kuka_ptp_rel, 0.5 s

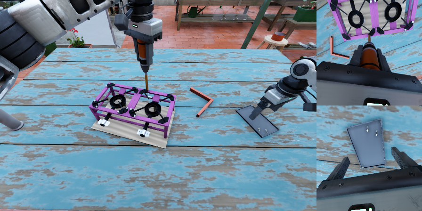R joints 37 63 -35 89 68 -94 -6, 432 -432 60, 0 -1 -100, -35 94 -1, 110. L joints 92 12 -75 68 86 -106 18, 516 46 247, 0 0 -100, 62 78 0, 34. Torso joints 369. Base. Head 0 50. Camera 117 0 478, 64 0 -76, 0 -100 0

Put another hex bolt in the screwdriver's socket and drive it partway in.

R: PTP_REL {A1 0.05, A2 -0.07, A3 -0.03, A4 -0.07, A5 -0.04, A6 -0.03, A7 -0.02}
L: PTP_REL {A1 -0.52, A2 0.25, A3 -0.21, A4 0.14, A5 -0.31, A6 0.47, A7 -0.20}
L: GRIP(24.3)
